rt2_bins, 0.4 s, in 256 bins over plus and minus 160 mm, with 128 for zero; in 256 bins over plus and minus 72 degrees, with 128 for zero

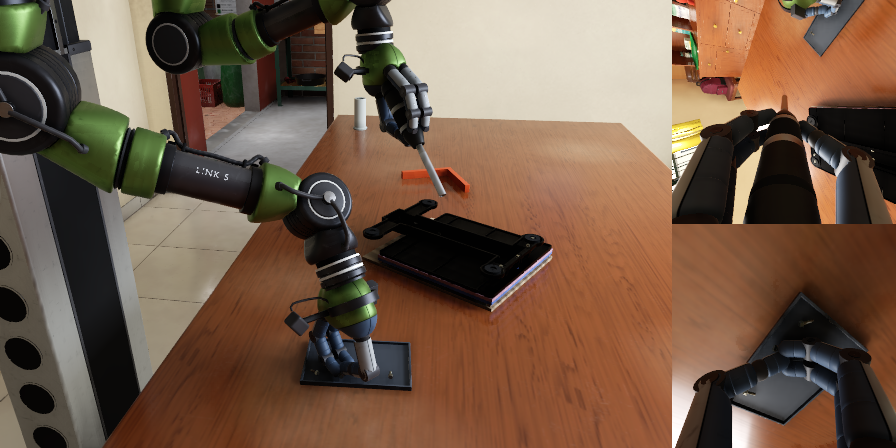R 400 -135 3, -6 5 -100, -74 67 7, 0, tips 0 -4 127, 12 4 130, -12 4 130. L 463 110 278, 48 -56 -68, -44 52 -73, 19, tips 0 21 145, 12 -16 146, -12 -15 145. Base. Camera 512 -728 511, -18 89 -42, 98 19 -2

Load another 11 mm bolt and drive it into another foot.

0 128 128 140 128 128 128 255 128 127 129 128 128 128 128 128 128 128 128 128 128 128 128 246 128 128 128 128 128 128 128 128 128 128 128 128
